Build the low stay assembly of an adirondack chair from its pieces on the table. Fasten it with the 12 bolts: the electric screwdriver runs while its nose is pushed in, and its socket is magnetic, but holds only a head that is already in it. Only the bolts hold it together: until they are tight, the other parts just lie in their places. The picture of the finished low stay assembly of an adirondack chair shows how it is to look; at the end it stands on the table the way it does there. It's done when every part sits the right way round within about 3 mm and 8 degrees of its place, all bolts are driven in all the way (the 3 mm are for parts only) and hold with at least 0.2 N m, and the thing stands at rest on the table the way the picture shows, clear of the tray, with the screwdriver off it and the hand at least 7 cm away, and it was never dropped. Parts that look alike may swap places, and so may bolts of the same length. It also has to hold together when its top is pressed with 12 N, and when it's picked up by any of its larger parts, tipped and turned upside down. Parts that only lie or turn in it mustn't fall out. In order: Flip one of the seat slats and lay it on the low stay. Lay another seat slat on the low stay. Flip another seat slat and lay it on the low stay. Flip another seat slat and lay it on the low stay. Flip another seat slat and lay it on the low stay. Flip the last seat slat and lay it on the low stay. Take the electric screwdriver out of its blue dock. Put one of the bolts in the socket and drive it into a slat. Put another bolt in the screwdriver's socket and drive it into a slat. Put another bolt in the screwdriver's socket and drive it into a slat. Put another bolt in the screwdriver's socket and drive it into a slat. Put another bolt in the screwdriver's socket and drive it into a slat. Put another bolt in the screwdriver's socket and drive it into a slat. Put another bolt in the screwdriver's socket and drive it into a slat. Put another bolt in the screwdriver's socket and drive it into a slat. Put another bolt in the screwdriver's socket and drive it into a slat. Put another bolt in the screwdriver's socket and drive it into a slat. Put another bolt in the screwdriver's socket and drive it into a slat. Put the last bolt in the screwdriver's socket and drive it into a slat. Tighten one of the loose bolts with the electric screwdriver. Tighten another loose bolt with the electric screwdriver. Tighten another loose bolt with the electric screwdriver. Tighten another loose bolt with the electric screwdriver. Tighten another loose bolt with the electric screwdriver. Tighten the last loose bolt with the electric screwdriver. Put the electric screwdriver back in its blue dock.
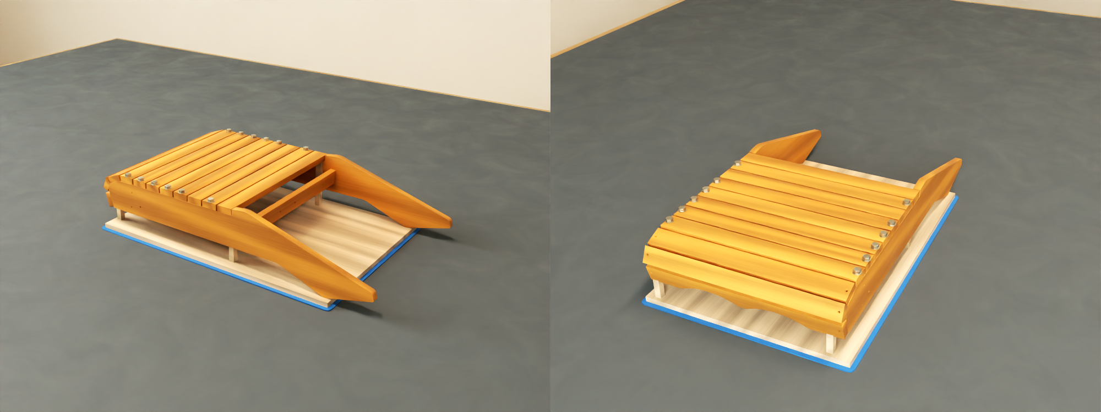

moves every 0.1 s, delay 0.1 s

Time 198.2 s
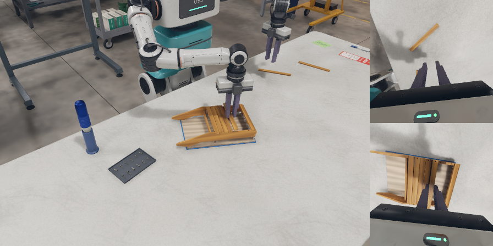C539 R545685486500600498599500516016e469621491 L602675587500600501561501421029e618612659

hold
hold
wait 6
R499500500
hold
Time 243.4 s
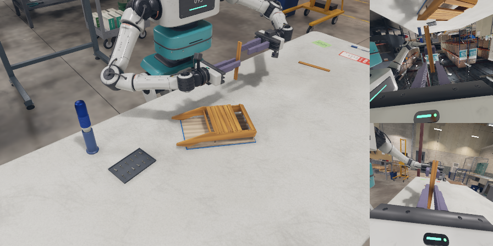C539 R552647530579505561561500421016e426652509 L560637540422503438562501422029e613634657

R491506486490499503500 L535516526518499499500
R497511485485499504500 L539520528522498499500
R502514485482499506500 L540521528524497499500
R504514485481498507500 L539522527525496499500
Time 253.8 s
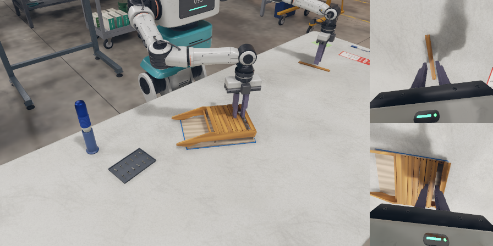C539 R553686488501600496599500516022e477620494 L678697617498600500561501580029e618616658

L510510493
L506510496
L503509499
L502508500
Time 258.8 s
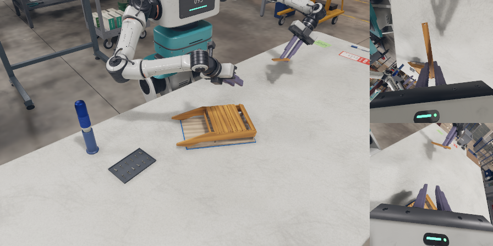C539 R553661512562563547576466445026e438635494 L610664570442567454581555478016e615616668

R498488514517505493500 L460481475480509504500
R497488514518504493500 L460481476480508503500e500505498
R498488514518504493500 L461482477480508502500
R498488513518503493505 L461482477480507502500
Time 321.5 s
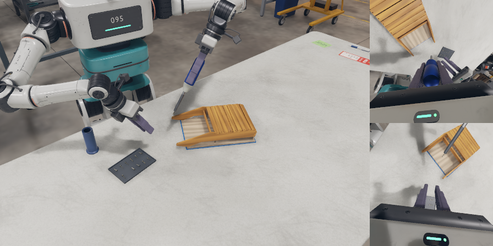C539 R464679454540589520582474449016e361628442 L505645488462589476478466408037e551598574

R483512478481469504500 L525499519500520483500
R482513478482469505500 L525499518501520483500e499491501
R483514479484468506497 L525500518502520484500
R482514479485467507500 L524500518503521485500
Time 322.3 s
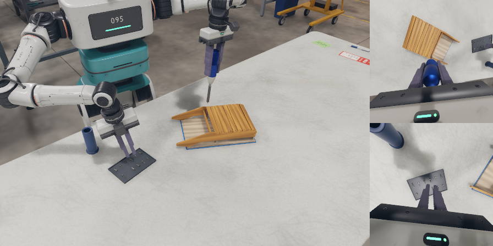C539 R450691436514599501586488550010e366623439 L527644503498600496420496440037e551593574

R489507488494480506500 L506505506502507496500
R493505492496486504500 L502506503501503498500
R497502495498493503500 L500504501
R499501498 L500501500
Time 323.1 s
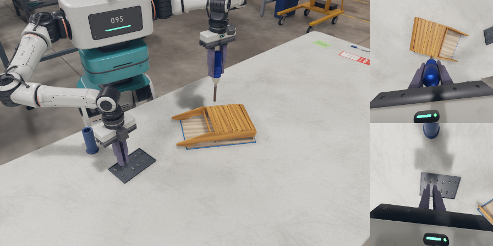C539 R446694431506600496569499573010e368622439 L530647505503600499415502447037e551594575

hold
hold
hold
hold
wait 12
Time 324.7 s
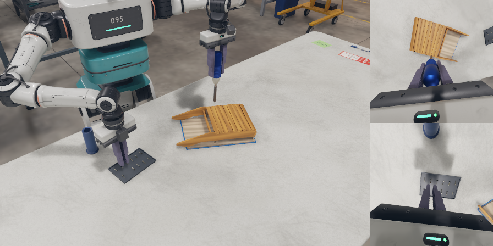C539 R446694431506600496569499573010e368622439 L530647505503600499415502447037e551594575

hold
hold
hold
hold
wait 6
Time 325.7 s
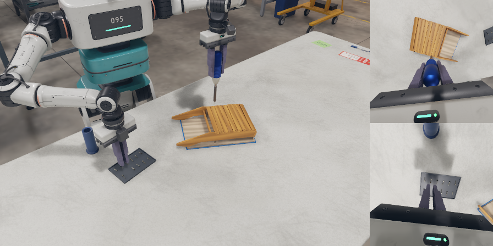C539 R446694431506600496569499573010e368622439 L530647505503600499415502447037e551594575

hold
hold
hold
hold
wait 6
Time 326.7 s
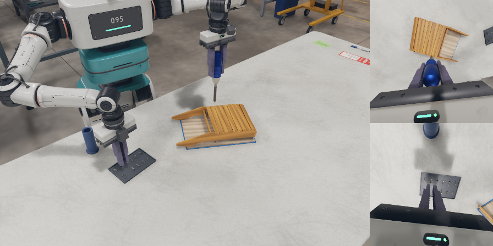C539 R446694431506600496569499573010e368622439 L530647505503600499415502447037e551594575

hold
R498506500 L498501501
R497514499500499500500 L497504501
R497516499 L496506502
R498512499 L495505502
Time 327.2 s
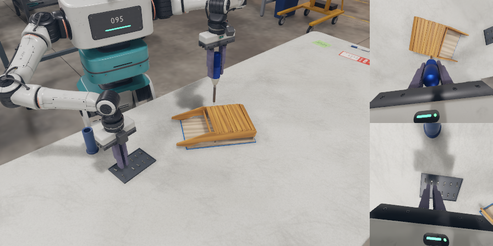C539 R445698431506600496568499573010e367623440 L529649506503600499415502447037e551595575

R499508500 L496503502
R501505500
R501504501 L500499500
R500503500
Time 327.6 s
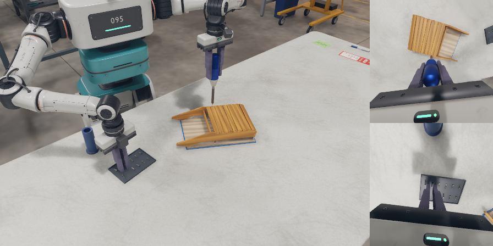C539 R445701431506600496568499573010e367625440 L528650506503600499415502447037e551595575

R500502500
hold
hold
hold
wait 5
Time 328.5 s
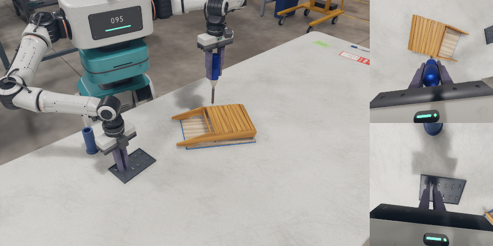C539 R445701431506600496568499573010e367625440 L528650506503600499415502447037e551595575

R500501500500500500490
L499500500
L499501500
L499501500
L500502500
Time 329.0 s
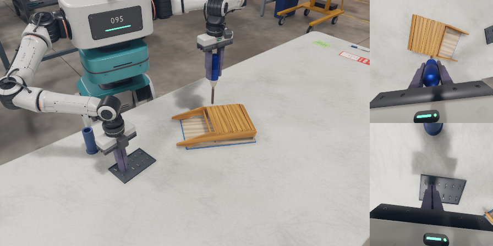C539 R445702431505600496568499573002e367625440 L528651506503600499415502447037e551596575

L500503500
L500503501
hold
hold
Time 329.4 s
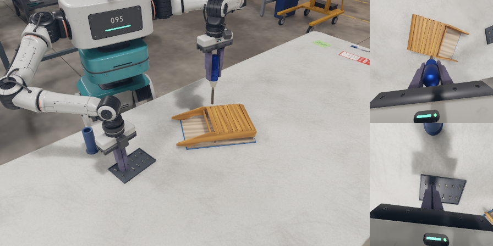C539 R445702431506600496568499573002e367625440 L528652506503600499415502447037e551596575

L500502500500500500500
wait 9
L501501500
L501500501
L501500501
L501500502
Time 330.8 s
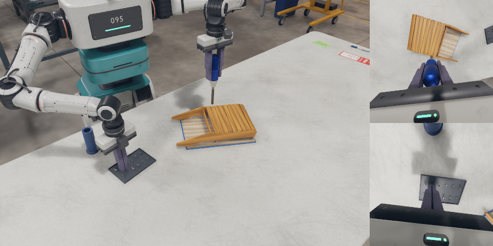C539 R445702431506600496568499573002e367625440 L528651506502600498415501447037e551596576

L500500501
L499500499
hold
hold
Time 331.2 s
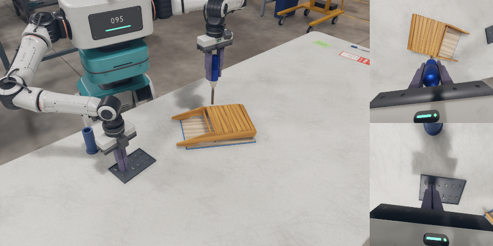C539 R445702431505600496568499573002e367625440 L528652506503600499415502447037e551596576

L500498499
hold
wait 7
L500501501
L500502501
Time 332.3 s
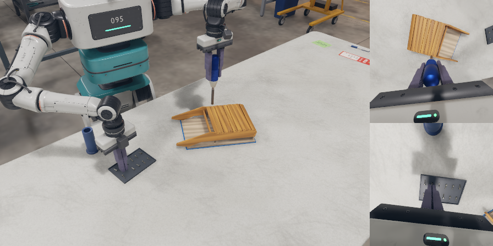C539 R445702431505600496568499573002e367625440 L528652506503600499415502447037e551596575

L500502500
L500502499
L500503500e500497500
L499503500
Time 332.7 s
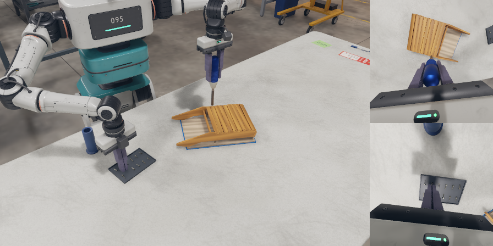C539 R445702431506600496568499573002e367624440 L528654506503600499415502447037e551596576

hold
hold
L500501500
hold
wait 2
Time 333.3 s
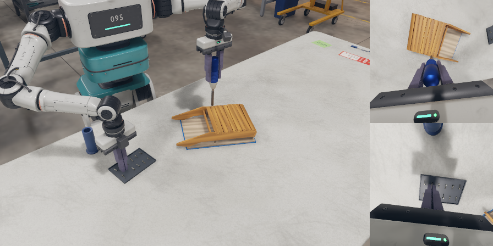C539 R445702431506600496568499573002e368624440 L528654506503600499415502447037e551596576

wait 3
L499500501
hold
L500500502
L501500501
L500500499
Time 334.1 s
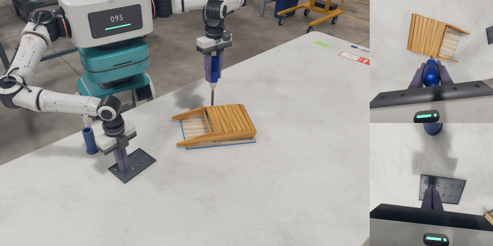C539 R445702431506600496568499573002e368624440 L527654507503600498415502447037e551596577

L500500498
hold
hold
hold
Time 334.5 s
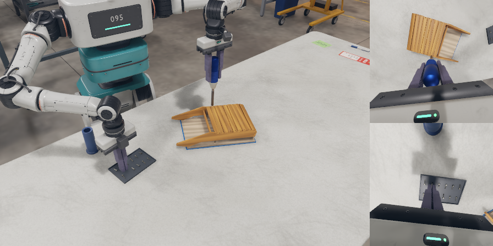C539 R445702431506600496568499573002e368624440 L528654506503600499415502447037e551596576

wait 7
L500500500
hold
L500500501
L500500502
L500500501
L500499500
L500499499
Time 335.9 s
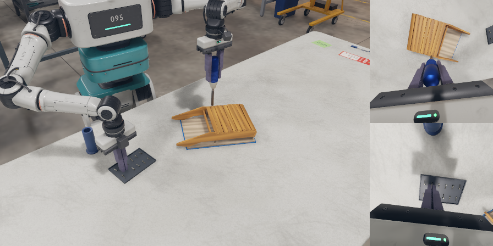C539 R445702431506600496568499573002e368624440 L528654507503600498415501447037e551596576

hold
hold
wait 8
L500497499
L500496499
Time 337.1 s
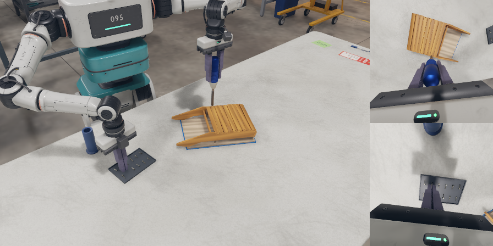C539 R445702431506600496568499573002e368624440 L528653506503600499415502447037e551596576

hold
L500500500
L499502500
L499502500
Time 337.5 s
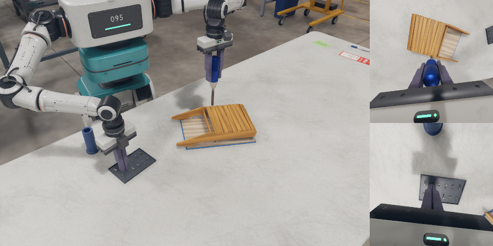C539 R445702431506600496568499573002e368624440 L528653506503600499415502447037e551596576

hold
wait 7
L500500501
L500499502
hold
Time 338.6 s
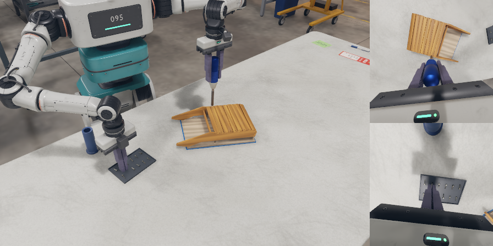C539 R445702431506600496568499573002e368624440 L528654506503600498415502447037e551596576

L500499502
L500499501
L500499500
L500500499
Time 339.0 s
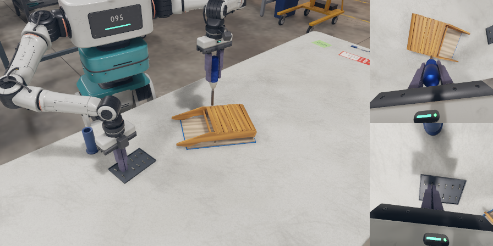C539 R445702431506600496568499573002e368624440 L528654507503600498415501447037e551596577

L499500499
hold
hold
hold
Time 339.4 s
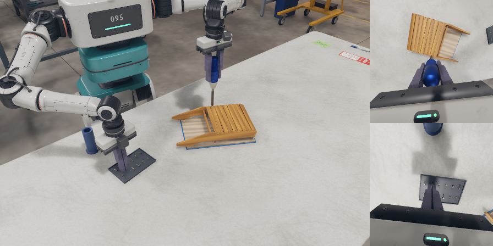C539 R445702431506600496568499573002e368624440 L527654506503600498415502447037e551596576

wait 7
L500499501
hold
hold
hold
L500500499
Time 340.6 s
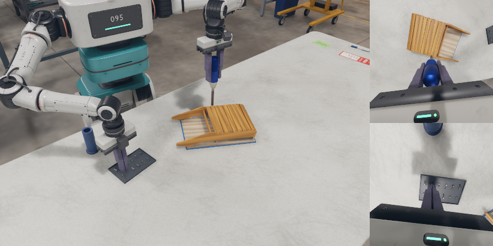C539 R445702431506600496568499573002e368624440 L528653507503600498415502447037e551596576

L500500498
hold
hold
hold
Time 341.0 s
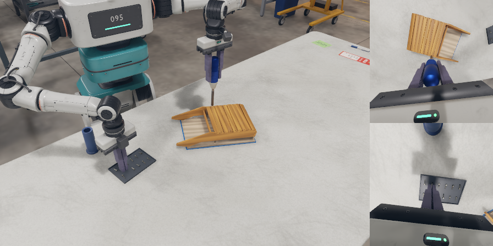C539 R445702431506600496568499573002e368624440 L528654506503600499415502447037e551596576

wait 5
R500499500
R500491502500501500500 L500502500
R502482505501505498500 L500504500
R509480511504515495500 L500505500
R515483516507524493500 L500505500
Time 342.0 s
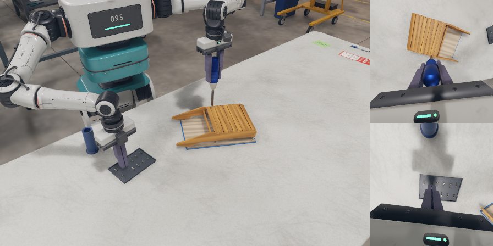C539 R446695433509600498575495566002e366623440 L528654506503600499415502447037e551596576

R518487519509528492500
R519488520510530492500
R518489520511530493500
R518488520513530493500
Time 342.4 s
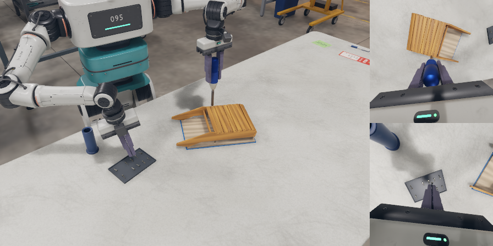C539 R454690441521598505594479525002e365625440 L528654506503600499415502447037e551596576

R518488520514530494500
R519487521515529494500
R520487521516528495500
R519487520517528496500
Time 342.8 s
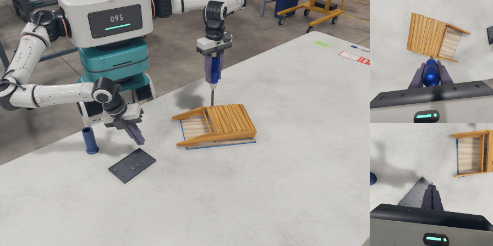C539 R462684450533593515593471476002e363628442 L528654506503600499415502447037e551596576

R519488520518528497500
R518488520518527497500
R517488520519526498500
R515489519519524499500
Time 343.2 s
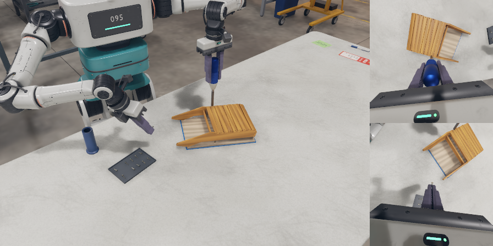C539 R469679458543587522576478438002e363631443 L528654506503600499415502447037e551596576

R513490515517520499500
R510492512514515499500
R507494509510511500500 L500501500
R505497506507507500500 L500500500
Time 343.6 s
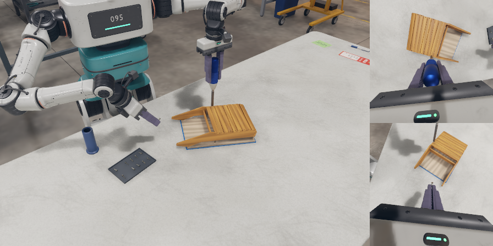C539 R474676464551581529555495417002e363634444 L528654506503600499415502447037e551596576

R503499503 L500499500
hold
R500500500500500500500
hold
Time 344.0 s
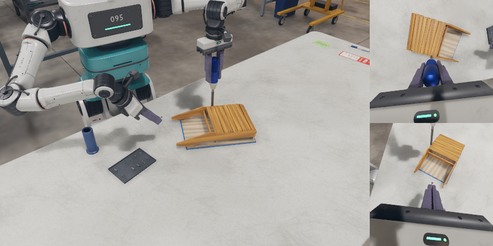C539 R475675466552580530551499414002e363635444 L528654506503600499415502447037e551596576

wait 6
L500500500500499500500
L499497499500496500500
L499495499500494500500
L500494500
L500494501
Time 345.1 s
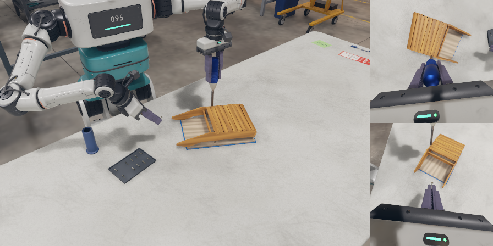C539 R475675465552580530551499414002e363635444 L527654506503600499418502443037e551596575

L500495501
L500496500
hold
hold
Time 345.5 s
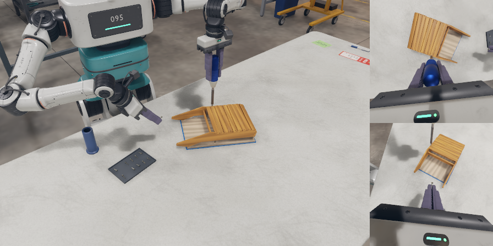C539 R475675465552580530551499414002e363635444 L527652506503600499418502442037e551595575

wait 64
L500497500
L497490497499501502500
L491483493497503505500
L479485484493508510500
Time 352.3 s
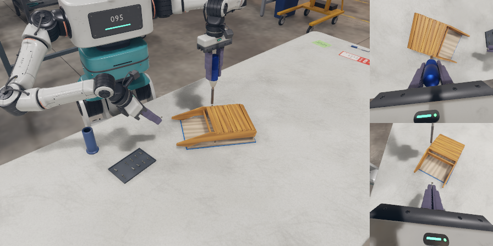C539 R475675465552580530551499414002e363635445 L527649505501600498418499443037e551595575

L468491474489512515500
L465496469486514518500e501507499
Re499499499 L465496468484514518500
L466495470484513517500e500510500
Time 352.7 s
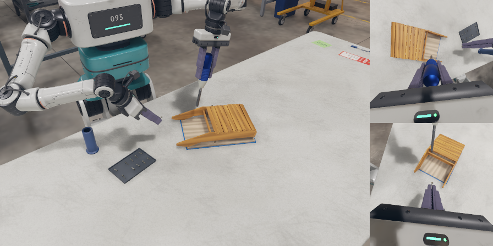C539 R475675465552580530551499414002e363634445 L513646493476596483412471462037e551598574

L467494473484512515500
L472492476485510512500
L478495481488508510500
L485496485491505508500
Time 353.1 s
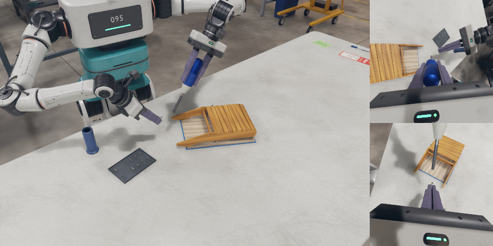C539 R475675466552580530551499414002e363635444 L499645482454583469416448486037e551603573

L490498490494503505500
L494498496
hold
hold
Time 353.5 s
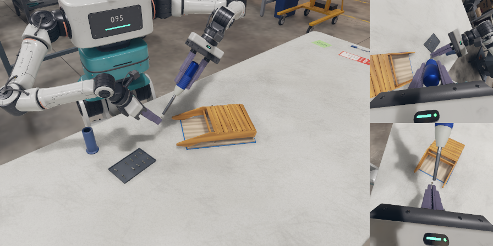C539 R475675465552580530551499414002e363635444 L495644478447577465419442493037e551604572

hold
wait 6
L499501501
L498503502
L498504502
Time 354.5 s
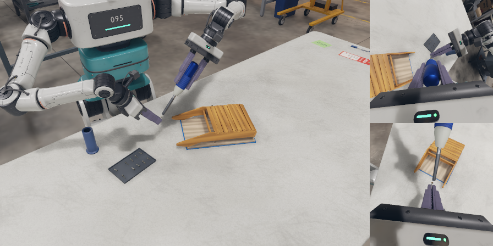C539 R475675465552580530551499414002e363635444 L495645478448578465419442493037e551604573

L498504501
R499499500 L498503500
L498502500
R500499500 L498501500
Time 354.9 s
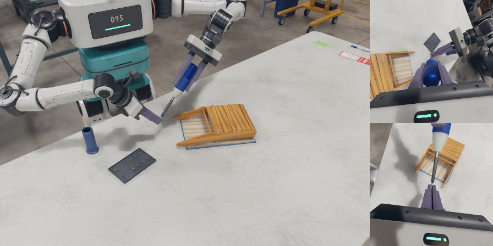C539 R474675465552580530551499414002e363635444 L494647478447578465419442493037e551605573

L498500501
L500501501
L501501500
L501501499
